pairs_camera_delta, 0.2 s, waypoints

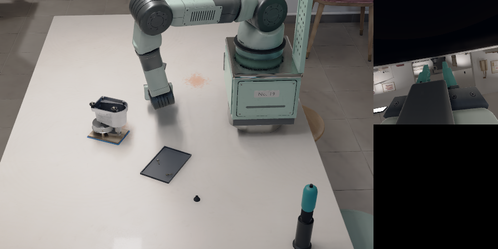R -108 -130 2038, -12 -18 98, -99 8 -11, 34. Camera 1091, -1 -82 -57

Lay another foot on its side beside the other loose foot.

position x=+0 y=+4 z=+3
